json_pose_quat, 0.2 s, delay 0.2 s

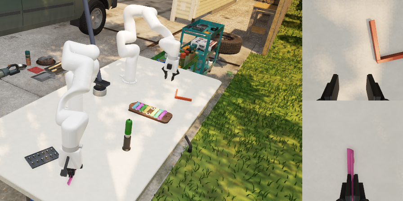R 393 -749 39, 0 0 -100, -92 -40 0, 2. L 400 330 150, 0 0 -100, 100 4 0, 45. Camera 1058 -1475 1010, -35 80 -49, 88 46 12
{"right": {"position": [0.393, -0.749, 0.039], "rotation": [0.002, 0.836, -0.549, -0.001], "gripper": 0.002}, "left": {"position": [0.400, 0.330, 0.150], "rotation": [0.001, -0.693, -0.721, 0.002], "gripper": 0.045}}

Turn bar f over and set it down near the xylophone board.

{"right": {"position": [0.388, -0.743, 0.072], "rotation": [0.001, 0.833, -0.553, -0.002], "gripper": 0.000}, "left": {"rotation": [0.002, -0.692, -0.722, 0.000]}}
